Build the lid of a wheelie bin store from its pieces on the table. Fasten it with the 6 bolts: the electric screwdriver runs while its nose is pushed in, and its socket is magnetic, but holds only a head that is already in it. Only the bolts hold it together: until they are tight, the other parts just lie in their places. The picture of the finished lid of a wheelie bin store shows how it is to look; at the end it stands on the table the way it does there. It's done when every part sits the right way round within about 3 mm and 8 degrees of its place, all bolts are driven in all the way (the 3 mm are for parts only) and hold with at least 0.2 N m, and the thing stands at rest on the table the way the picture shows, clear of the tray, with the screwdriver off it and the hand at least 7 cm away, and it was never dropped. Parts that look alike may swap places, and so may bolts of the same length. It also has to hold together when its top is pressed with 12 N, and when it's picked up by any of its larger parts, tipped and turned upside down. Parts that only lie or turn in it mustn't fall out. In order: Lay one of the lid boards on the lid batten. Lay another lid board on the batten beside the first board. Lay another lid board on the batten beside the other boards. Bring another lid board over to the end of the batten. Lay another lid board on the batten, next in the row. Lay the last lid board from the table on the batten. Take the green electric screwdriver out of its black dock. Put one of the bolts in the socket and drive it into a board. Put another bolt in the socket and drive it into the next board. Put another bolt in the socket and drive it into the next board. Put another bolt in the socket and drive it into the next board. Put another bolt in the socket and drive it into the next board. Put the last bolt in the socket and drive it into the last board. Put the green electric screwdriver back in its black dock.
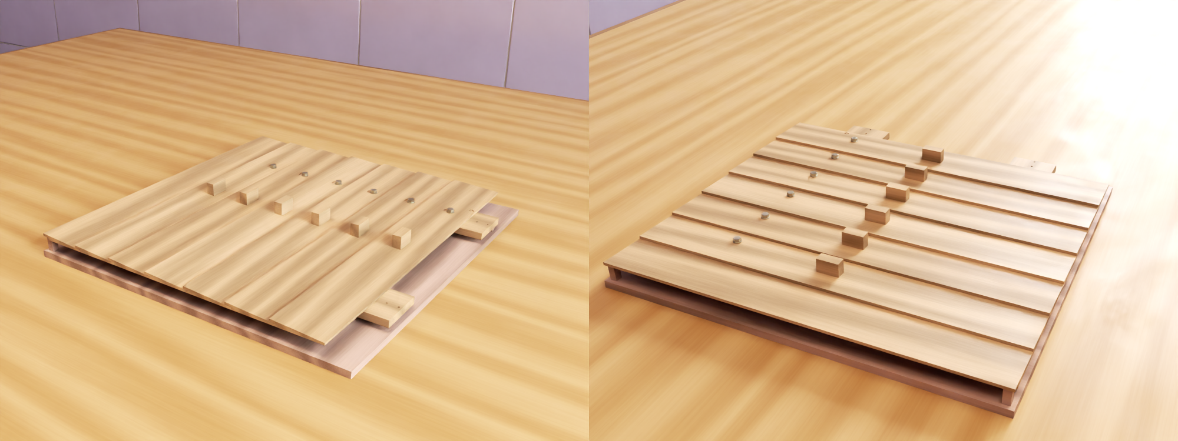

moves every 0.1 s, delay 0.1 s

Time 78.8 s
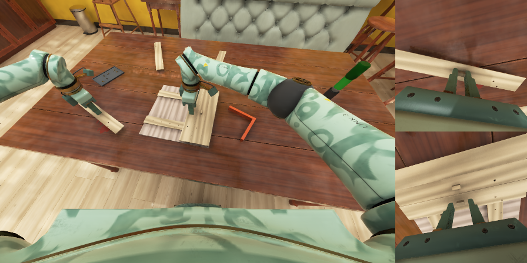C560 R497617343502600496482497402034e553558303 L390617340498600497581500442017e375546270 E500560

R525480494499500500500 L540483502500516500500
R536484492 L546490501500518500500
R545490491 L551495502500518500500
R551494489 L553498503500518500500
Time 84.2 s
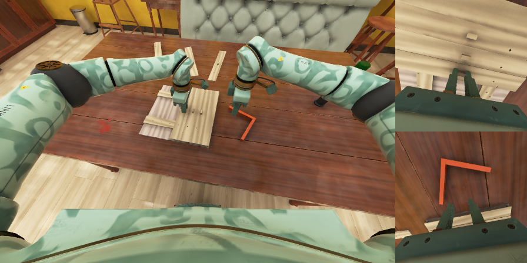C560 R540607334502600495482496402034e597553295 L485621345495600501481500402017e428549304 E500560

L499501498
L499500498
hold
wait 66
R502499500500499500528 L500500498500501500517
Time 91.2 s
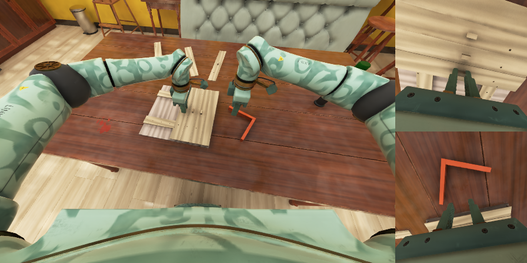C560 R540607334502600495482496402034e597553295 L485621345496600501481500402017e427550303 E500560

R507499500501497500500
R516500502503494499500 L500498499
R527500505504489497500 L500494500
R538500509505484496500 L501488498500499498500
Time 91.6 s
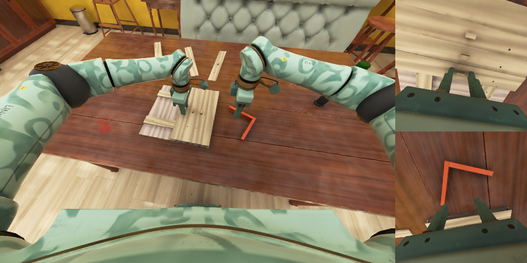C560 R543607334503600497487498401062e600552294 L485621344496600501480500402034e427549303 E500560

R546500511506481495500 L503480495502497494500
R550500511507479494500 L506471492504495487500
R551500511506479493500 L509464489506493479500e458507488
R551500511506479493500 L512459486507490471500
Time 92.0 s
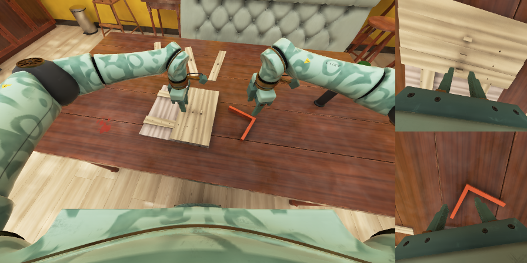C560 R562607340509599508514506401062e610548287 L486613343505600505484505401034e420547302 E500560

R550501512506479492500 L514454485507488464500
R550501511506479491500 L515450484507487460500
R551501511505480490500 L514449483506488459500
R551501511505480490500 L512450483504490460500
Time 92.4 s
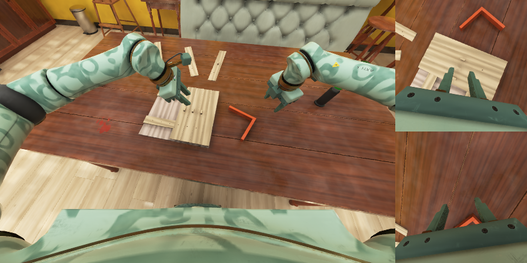C560 R583607347516597520546511412062e620546278 L493593337550584520507519402034e399556291 E500560

R551502511504480490500 L511453485503492463500
R552501511504480489500 L508460488502494469500
R552499511504480488500 L505472492501497478500
R549498510504482489500 L503484496500499487500
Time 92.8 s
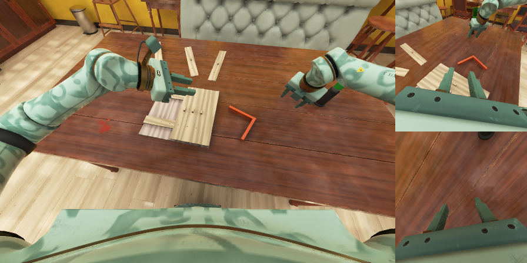C560 R605608353522592532571507430062e626544269 L497573331582548532529515405034e390569278 E500560

R543498510504484490500 L502494498500499494500
R533498508503487491500 L501499499
R523499505502491493500
R513500503501495496500
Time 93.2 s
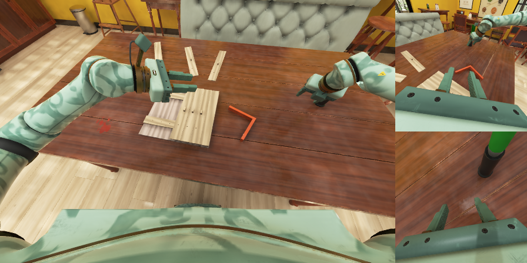C560 R622607358526587542587498450062e630544264 L498568330586538534532512406034e389572275 E500560

hold
R501499500
hold
hold
hold
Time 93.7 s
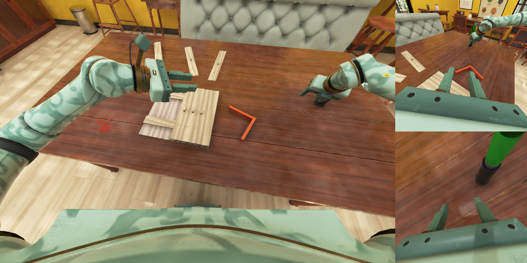C560 R626607359527586544589496454062e630544263 L498568330586538534532512406034e389572275 E500560

B501501501
B502502504
B505503508
B507504511
B509505514
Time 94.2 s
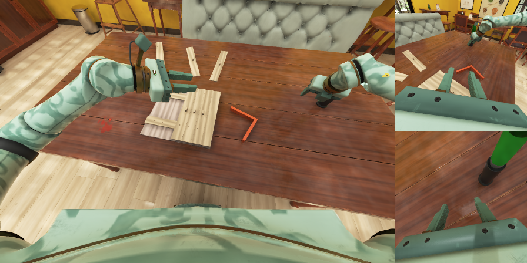C560 R626607359527586544589496454062e630544263 L498568330586538534532512406034e389572276 E500560

B511507518
B514509521
B516510525
B517511528
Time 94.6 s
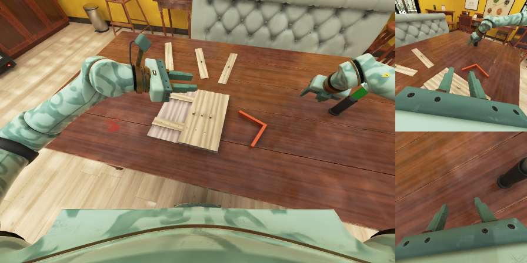C560 R626607359527586544589496454062e630544263 L498568330586538534532512406034e389572276 E500560

B519512530
B520513532
B521514534
B523515536
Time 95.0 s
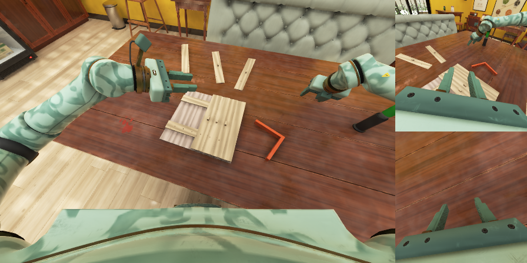C560 R626607359527586544589496454062e630544263 L498568330586538534532512406034e389572275 E500560

B524516538
B525516540
B525516541
B525517541
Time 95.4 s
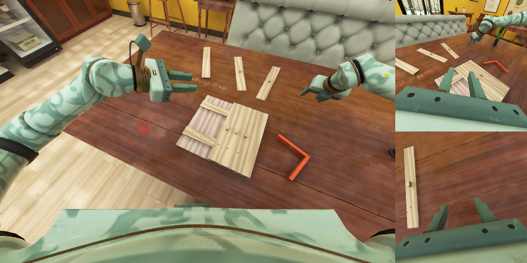C560 R626607359527586544589496454062e630544263 L498568330586538534532512406034e389572275 E500560

B526517541
B526517541
B526517541
B525517540
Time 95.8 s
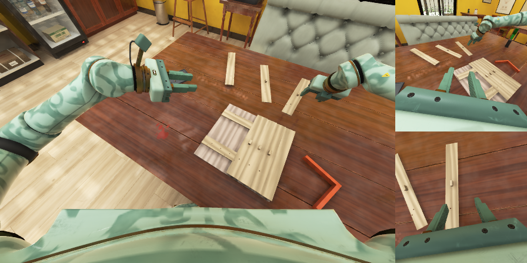C560 R626607359527586544589496454062e630544263 L498568330586538534532512406034e389572275 E500560

B524516539
B524515538
B523515537
B521514534
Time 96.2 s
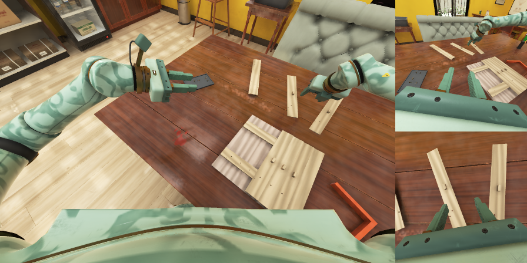C560 R626607359527586544589496454062e630544263 L498568330586538534532512406034e389572275 E500560

B520513532
B519512530
B517511527
B515510524
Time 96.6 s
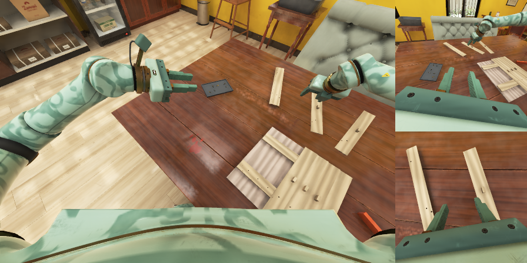C560 R626607359527586544589496454062e630544263 L498568330586538534532512406034e389572275 E500560

B514509521
B511507518
B509506515
B507504511
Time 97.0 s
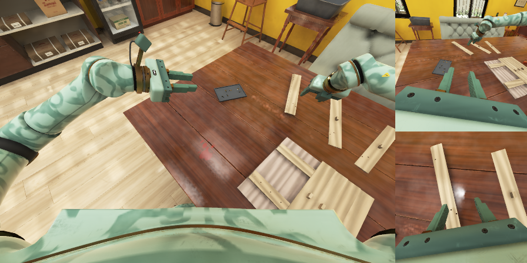C560 R626607358527586544589495454062e630544263 L498568330586538534532512406034e390572275 E500560

B505503507
hold
hold
hold
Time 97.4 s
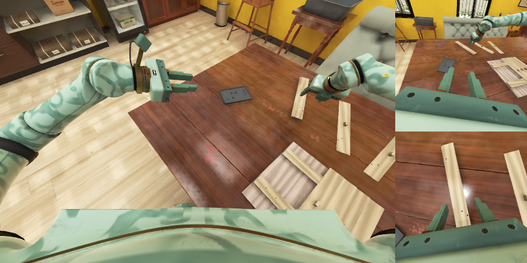C560 R626607358527586544589495454062e630544263 L498568330586538534532512406034e389572275 E500560

hold
hold
hold
hold
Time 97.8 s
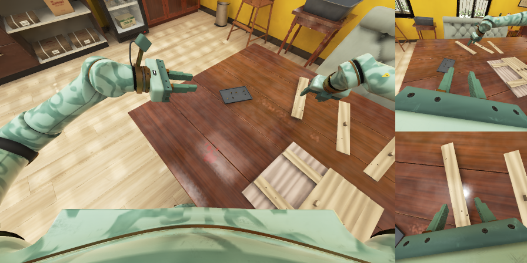C560 R626607359527586544589496454062e630544263 L498568330586538534532512406034e389572275 E500560

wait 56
R500503502
R499507504
R499514509
R500519513
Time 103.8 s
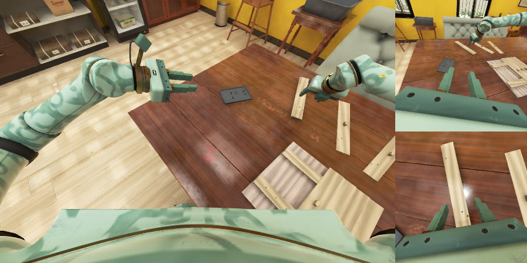C560 R626608360527586544589496454062e629545264 L498568330586538534532512406034e389572275 E500560

R500522512501499500500
R500520509
R500517504
R500513502
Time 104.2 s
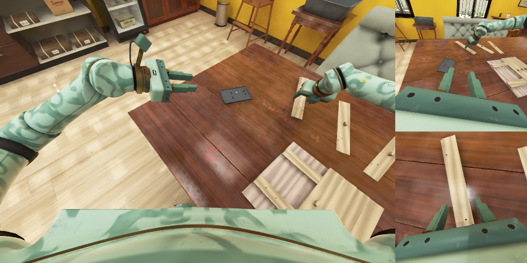C560 R626617364527585545589496455062e626549269 L498568330586538534532512406034e389572275 E500560

R500509500
R500505500
R500502499
hold
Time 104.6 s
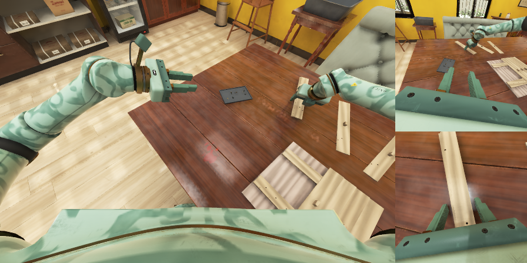C560 R626622365527585545589496455062e624551270 L498568330586538534532512406034e389572275 E500560

R500500499
R500500500500500500475
hold
R500499500
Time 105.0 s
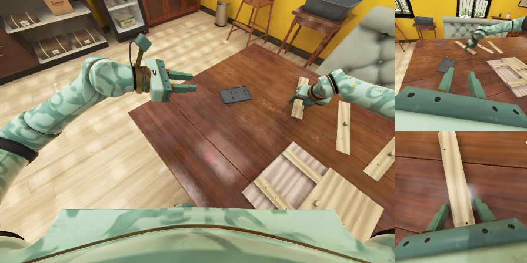C560 R626622365527585545589496455054e624551270 L498568330586538534532512406034e389572275 E500560

hold
hold
hold
R500499499500500500490
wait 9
R500496500
R499492500
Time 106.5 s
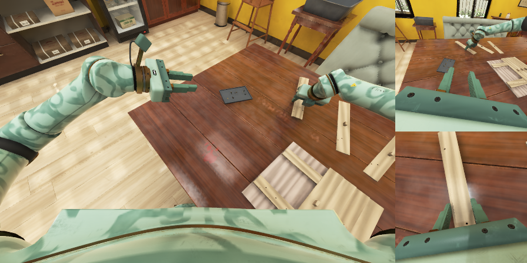C560 R626622365527585545589496455044e624551270 L498568330586538534532512406034e389572275 E500560

R499487500
R499484500
R499485500
R500489499
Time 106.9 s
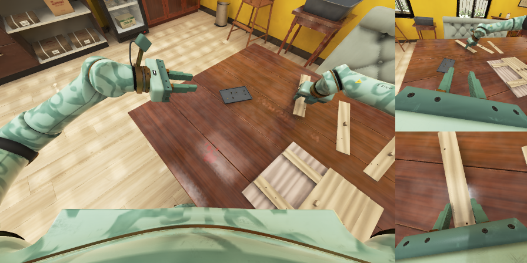C560 R625617365526585545589496455044e625549270 L498568330586538534532512406034e389572275 E500560

hold
R500498499
R500499499
hold
hold
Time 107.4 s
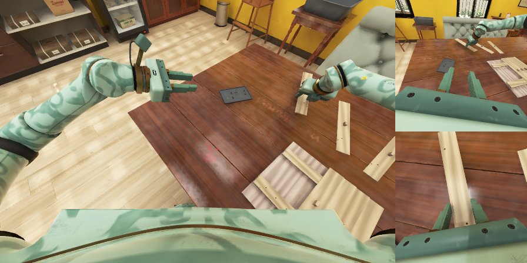C560 R625615365527585545589496455044e626548269 L498568330586538534532512406034e389572275 E500560

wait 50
R497497499500500501500
R493493498500499504500
R485486496500497509500
R476480493499495515500
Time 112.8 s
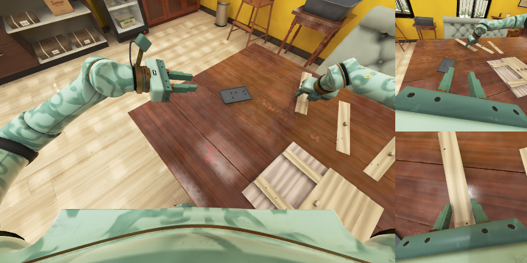C560 R623613364522587545590500456044e626548269 L498568330586538534532512406034e389572275 E500560

R465476489499493520500
R456475487499491524500
R451478485499491527500
R447482484500491527500
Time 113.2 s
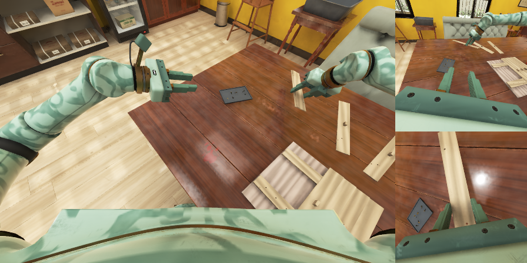C560 R607603360491589544590527465044e630545264 L498568330586538534532512406034e389572275 E500560

R444485483501491527500
R443486482501491527500e503503491
R443486482502491528500
R443485483502491528500
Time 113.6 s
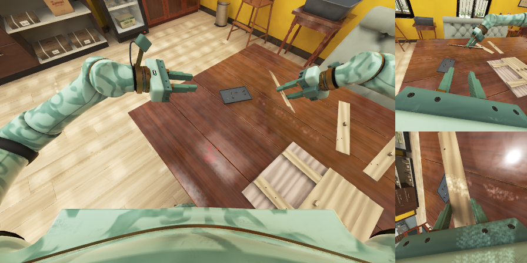C560 R583598353452577541576560476044e631546259 L498569330586538534532512406034e389572275 E500560

R445485483502492528500
R446484483503492528500
R447484483504492528500
R447484482504493527500
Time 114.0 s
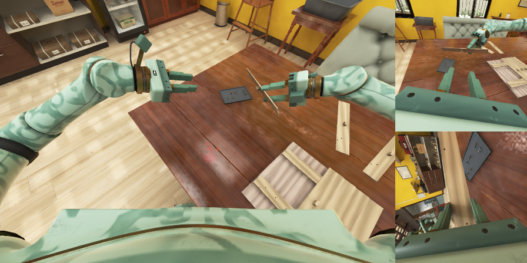C560 R560592346421550536549586486044e631552258 L498569330586538534532512406034e389572275 E500560

R446484481504493527500
R447484481504494528500
R449483481504494528500
R450482481505495528500e475545502
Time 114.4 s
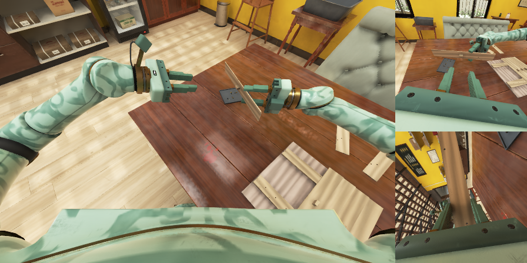C560 R537585338405513529512599494044e627565258 L498569330586538534532512406034e389572275 E500560

R453483482505496526500
R459484484504496524500
R469487488503497519500
R479492492502498513500
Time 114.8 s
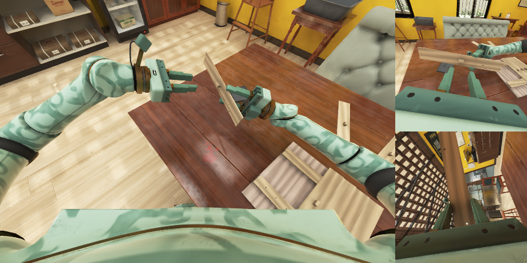C560 R518578331405476522475597500044e615583259 L498568330586538534532512406034e389572275 E500560

R489496495501499507500
R496498498501500503500
hold
hold
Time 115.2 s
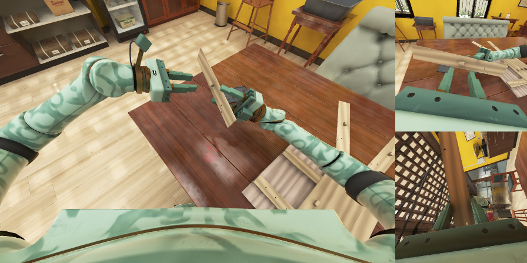C560 R514576330408467521466594502044e608590258 L498568330586538534532512406034e389572275 E500560

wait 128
L501500500
L504501501
L509503503
L518506506
